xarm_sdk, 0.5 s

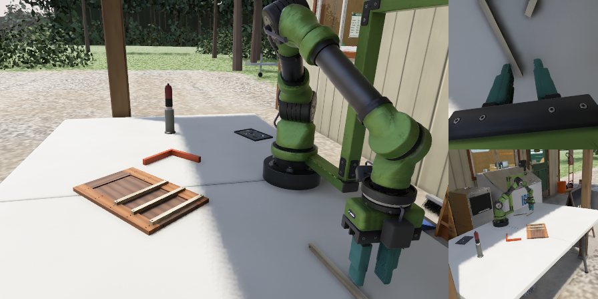R 75 450 44, 0 0 -100, -100 10 0, 34. Camera 393 787 382, -22 -92 -33, -97 22 2
arm.set_servo_cartesian([75.4, 449.8, 43.6, -179.8, -0.1, -95.7])
arm.set_gripper_position(303)

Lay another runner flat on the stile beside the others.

arm.set_servo_cartesian([88.5, 473.9, 29.1, -179.7, 0.1, -84.5])
arm.set_gripper_position(203)
